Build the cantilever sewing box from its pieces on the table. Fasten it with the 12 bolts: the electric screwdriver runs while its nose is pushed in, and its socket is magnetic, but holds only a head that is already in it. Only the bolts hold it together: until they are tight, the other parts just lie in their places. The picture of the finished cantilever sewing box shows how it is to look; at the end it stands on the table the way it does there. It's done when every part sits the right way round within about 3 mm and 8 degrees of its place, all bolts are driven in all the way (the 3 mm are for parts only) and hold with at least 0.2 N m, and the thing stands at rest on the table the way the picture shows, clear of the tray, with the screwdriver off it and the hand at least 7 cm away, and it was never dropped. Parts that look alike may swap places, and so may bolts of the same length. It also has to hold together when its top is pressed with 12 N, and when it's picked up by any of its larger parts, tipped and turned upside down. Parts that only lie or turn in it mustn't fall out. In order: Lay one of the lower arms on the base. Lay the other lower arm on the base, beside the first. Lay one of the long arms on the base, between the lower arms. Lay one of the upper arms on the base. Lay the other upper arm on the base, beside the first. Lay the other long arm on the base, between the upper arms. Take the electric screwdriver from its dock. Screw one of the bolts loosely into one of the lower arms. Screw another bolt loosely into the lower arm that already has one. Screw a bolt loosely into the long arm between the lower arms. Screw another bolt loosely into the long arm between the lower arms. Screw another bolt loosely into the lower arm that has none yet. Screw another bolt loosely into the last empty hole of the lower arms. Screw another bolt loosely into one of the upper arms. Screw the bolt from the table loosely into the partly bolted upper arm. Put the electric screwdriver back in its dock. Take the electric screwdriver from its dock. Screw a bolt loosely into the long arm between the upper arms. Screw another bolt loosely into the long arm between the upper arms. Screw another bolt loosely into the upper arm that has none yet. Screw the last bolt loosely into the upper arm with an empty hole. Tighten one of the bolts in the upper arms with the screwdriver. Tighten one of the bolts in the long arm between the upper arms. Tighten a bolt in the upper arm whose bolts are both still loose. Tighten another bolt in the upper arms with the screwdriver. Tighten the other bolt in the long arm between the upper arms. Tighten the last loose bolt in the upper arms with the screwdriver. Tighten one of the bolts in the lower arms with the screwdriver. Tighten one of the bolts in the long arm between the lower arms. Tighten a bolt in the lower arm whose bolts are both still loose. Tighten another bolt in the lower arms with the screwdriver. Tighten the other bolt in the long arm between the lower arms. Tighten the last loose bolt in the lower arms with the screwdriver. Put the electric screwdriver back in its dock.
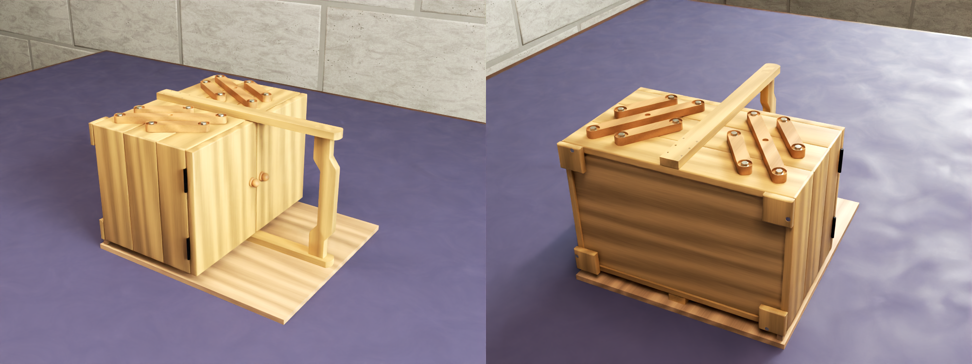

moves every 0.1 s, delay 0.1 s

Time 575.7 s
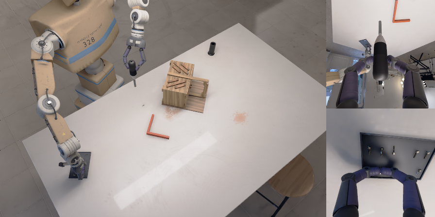C557 R395843369501600504498496600000t500492629i500506630e372747410 L463747467483577438597500474028t500522645i500477646e485694565

hold
Ri500502501
Rt500499502i500499501
Rt500501501i500496499
hold
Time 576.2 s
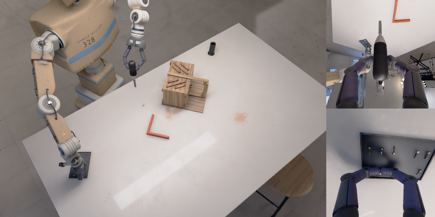C557 R395843369500600504498496600000t500492628i500507629e372747410 L463747467483577438597500474028t500522645i500477646e485694564

hold
Rt500501500
Rt500502500i500495498
R498499503i500494498
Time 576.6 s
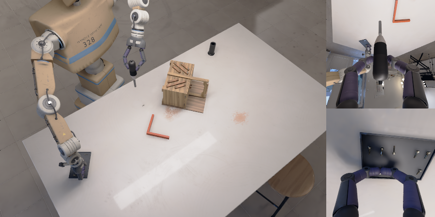C557 R395843369500600504498496600000t500492628i500506629e372747410 L463747467483577438597500474028t500522645i500477646e485694564

R498495503t500503499i500494497
R498490503t500504499i500493496
R498486503t500505498i500492496
R499486503
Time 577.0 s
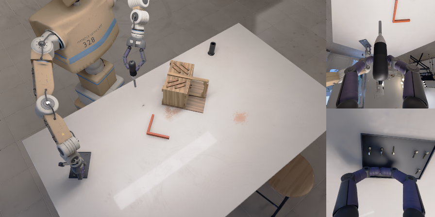C557 R395841369500600504498496600000t500492629i500506629e369745409 L463747466483577438597500474028t500522645i500477646e485694565

Rt500505497
R499496503i500492495
hold
Rt500504498i500494497
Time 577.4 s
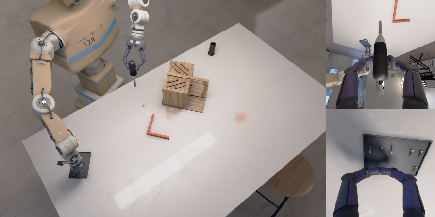C557 R395839369500600504498496600000t500492629i500505630e368744409 L463747467483577438597500474028t500522645i500477646e485694565

Rt500503499i500496498
hold
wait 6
R499496503
R499492503 L499497502
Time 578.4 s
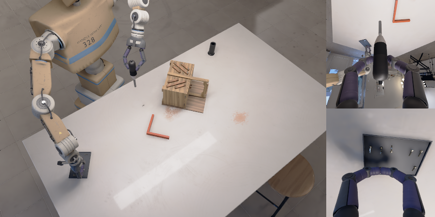C557 R395839369500600504498496600000t500493629i500505630e368744409 L463747466483577438597500474028t500522645i500477646e485694565

R500486505 L499496502
R504479513502499497500t500503498 L499495503
R510474522505497493500 L500494503
R515476533508496488500 L500492502
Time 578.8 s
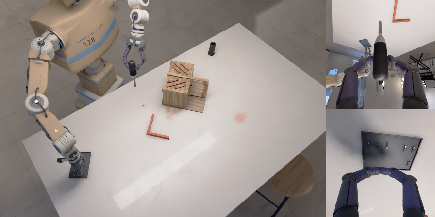C557 R396832372504600506497494600000t500493629i500505630e363741408 L463746467483577438597500474028t500522645i500477646e485694565

R520480542510495485500 L500491502
R522483545510495484500 L499490504
R523485545509495483500 L499489506500499500500
R523485545509495482500 L500490509500498500500
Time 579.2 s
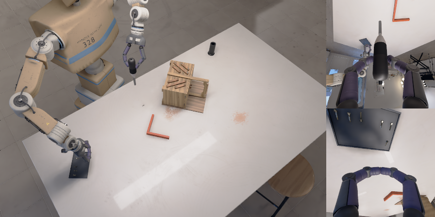C557 R408824392527594520485483597000t500493629i500505630e346738408 L463742467484577438597500475028t500522645i500477646e484692566

R522485544510495482500 L499493512500498500500
R523484546510495482500 L499496515500497500500
R523485546509496482500 L499498518500496500500
R523485546508496481500 L499499519500496500500
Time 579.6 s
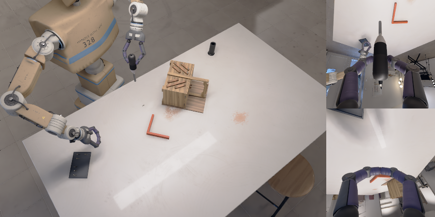C557 R418818409545583532475477594000t500493629i500505630e339738409 L463741472486577437598500479028t500522645i500477646e485691569

R523485545508496481500 L499499519500497500500
R523485546508497481500 L499498519500497500500
R523485546507497481500 L499498519500496500500
R524485546507497480500 L499498519500496500500
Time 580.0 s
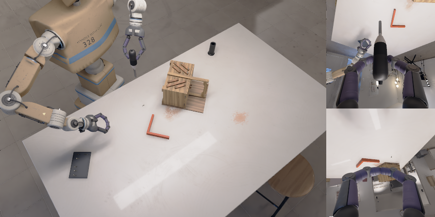C557 R430811431565562544462476589000t500493629i500505630e334740411 L463741481491577436599500485028t500522645i500477646e488691576

R525485545507497480500e507513501 L499499518500496501500
R524486544507498480500 L499499517500497501500
R523487543506499481500 L499500515500497500500
R522487545506499481500 L498502513500497500500
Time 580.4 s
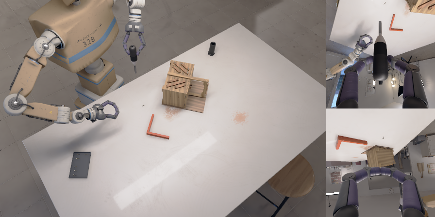C557 R440805447576540551453480586000t500493629i500505630e337745411 L463742487493576436599501490028t500522645i500477646e490690580

R523486547506499480500 L498503511500498500500
R524486547505500481500 L500504509500499500500
R523487546505501481500e525538513 L500505506
R524487546506501481500 L499505504
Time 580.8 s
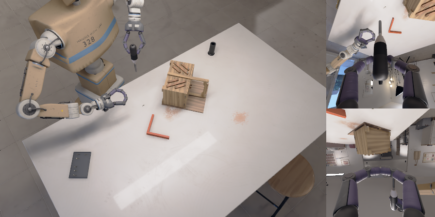C557 R453798470584510554447489584000t500493629i500505630e347763416 L463744491495576435600500493028t500522645i500477646e491691583

R523486544505501482500 L499504503
R521487542504502483500 L499503502
R517489537504502485500i500496499 L499502502
R512491527503501489500 L499501502
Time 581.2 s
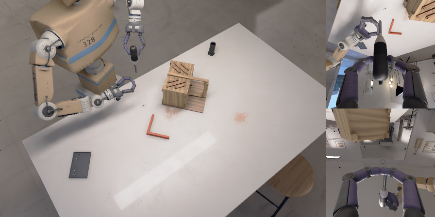C557 R462792487584484552447497584000t500493629i500505630e358778426 L463747491495576436600500493028t500522645i500477646e492693583

R506494516502501494500
R503497507t500503499i500496498 L499499501
R500499503
R499499501 L499498501
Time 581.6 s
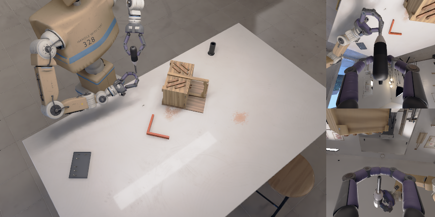C557 R464791491583479551447498585000t500493630i500505631e361782430 L463747491495576436600500493028t500522645i500477646e492693583

Ri500495497 L499498501500499500500
hold
hold
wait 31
L499497502499501500500
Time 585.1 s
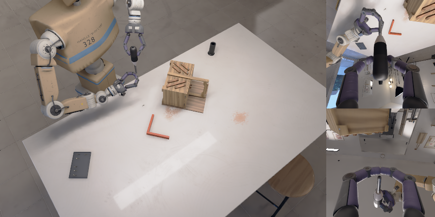C557 R464791491583479551447498585000t500493630i500505631e361782430 L463747491496576436600500494028t500522645i500477646e492693583

L500498502500504500500
L500499501500507500500
L501499501500509500500
L501499502500509500500
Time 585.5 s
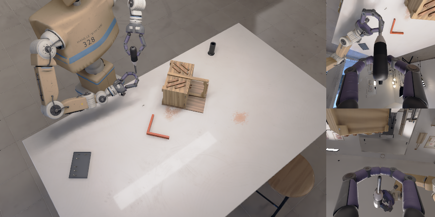C557 R464791491583479551447498585000t500493630i500505631e361782430 L463747491489576436599500484028t500522645i500477646e493695584

hold
L499498502499502500500
hold
hold
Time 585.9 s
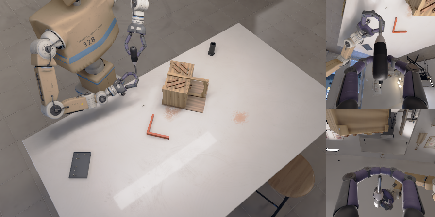C557 R464791491583479551447498585000t500493630i500505631e361782430 L463748491486576437598501479028t500522645i500477646e494696585

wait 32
L500500502
L500502502e500499501
L500503502
L500502502500500500500
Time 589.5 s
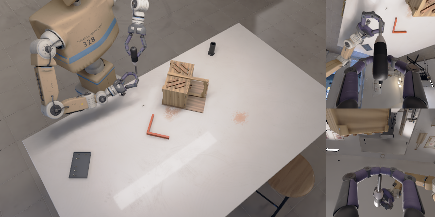C557 R464791491583479551447498585000t500493630i500505631e361782430 L463749491486576437598501479028t500522645i500477646e494696585

R499498501 L500502502
L499502502
L498502502
hold
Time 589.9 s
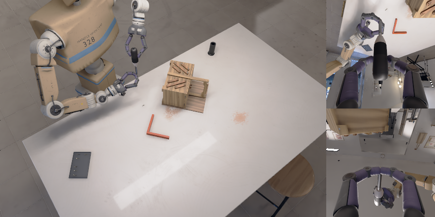C557 R464791491583479551447498585000t500493630i500505631e361781430 L463751492486576437598501479028t500522645i500477646e495697585

L499499501
L499499501
L499499501
hold
